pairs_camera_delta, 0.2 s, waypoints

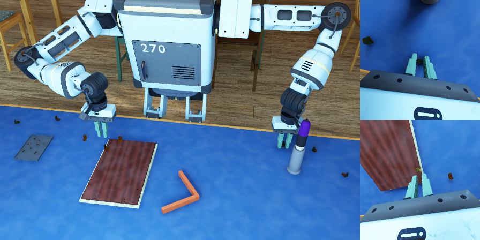R -289 50 1277, 0 81 59, -99 -8 11, 12. L 405 96 1338, 0 81 59, -100 -2 3, 18. Base. Camera 878, 0 -81 -59

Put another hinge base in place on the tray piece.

R: position x=+0 y=+0 z=+0 rotation rx=-0.1 ry=+0.5 rz=-0.3 | L: position x=-2 y=-9 z=-6 grip=-18 | base forward=+1 left=-1 turn_left=+0.0
